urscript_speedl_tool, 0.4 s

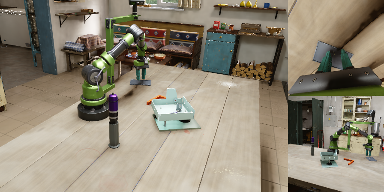R -2 546 1525, 0 100 0, -85 0 -53, 32. Camera 1361, 2 41 91, 100 -4 0

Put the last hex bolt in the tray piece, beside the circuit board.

speedl(in_tool([-0.036, -0.016, 0.033, -0.01, 0.01, -0.14]), a=5)
rq_move(170)
